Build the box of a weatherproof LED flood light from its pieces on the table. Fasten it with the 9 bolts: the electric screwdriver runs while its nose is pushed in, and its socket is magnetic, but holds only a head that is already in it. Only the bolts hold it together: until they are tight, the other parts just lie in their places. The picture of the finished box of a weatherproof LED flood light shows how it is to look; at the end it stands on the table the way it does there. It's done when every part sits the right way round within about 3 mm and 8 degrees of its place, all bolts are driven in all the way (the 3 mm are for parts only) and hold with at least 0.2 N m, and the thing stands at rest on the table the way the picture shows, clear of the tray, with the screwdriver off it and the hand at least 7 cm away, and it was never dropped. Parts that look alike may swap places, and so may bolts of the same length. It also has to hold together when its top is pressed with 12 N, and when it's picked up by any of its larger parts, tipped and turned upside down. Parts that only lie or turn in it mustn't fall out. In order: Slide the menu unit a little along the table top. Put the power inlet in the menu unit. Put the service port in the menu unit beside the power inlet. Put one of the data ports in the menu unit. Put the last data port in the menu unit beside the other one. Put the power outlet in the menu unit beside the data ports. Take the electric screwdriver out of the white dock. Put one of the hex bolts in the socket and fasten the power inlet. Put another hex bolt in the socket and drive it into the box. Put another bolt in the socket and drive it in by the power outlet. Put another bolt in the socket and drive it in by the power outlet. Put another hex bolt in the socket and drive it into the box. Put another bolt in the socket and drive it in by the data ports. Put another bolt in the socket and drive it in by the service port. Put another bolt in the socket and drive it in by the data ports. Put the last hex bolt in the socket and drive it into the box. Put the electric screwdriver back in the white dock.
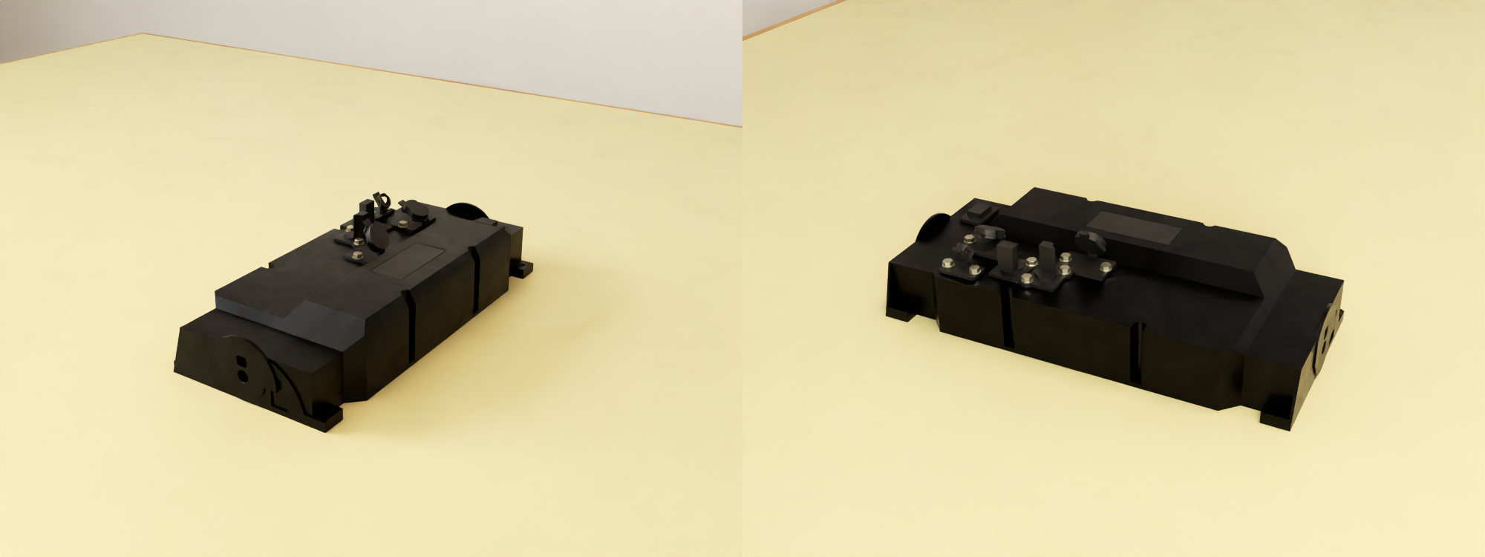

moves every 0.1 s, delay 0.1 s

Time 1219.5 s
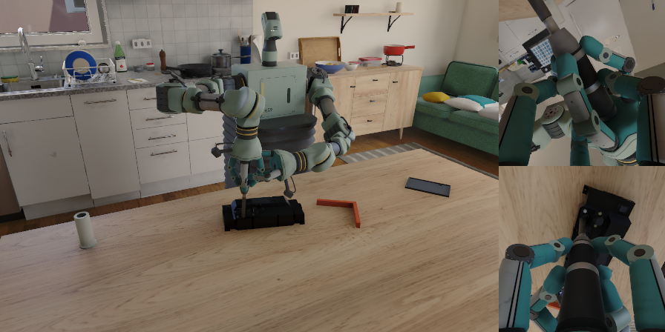C525 R495623485496600503509498600023t500480645i518511645m484509644e440567524 L496614487405506468532503405022t500528646i508488641m491489641e583616569

Lt500474488i493515492m507515493
Lt500487495i496506497m504506497
Ri474482482 Lt500501500i499500500m499500500
Lt500502500i501499500m498499500
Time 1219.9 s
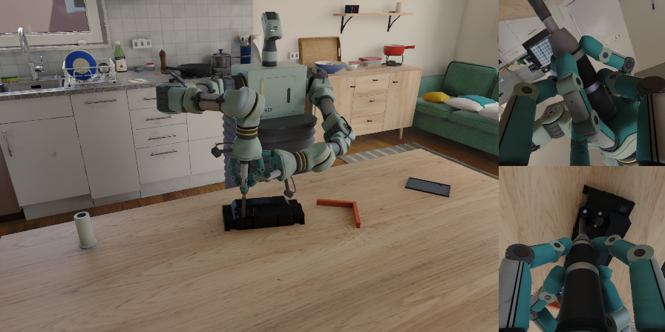C525 R495623485496600503509498600023t500480645i518511645m484509644e440567524 L496614487405506468532503405022t500528646i509488642m491488642e583616569

Lt500503500i502499500m497499500
Lt500503500i504498500m496499501
Lt500507500i514495502m486495503
R500497501500500501500 Lt500508501i516495504m484495504
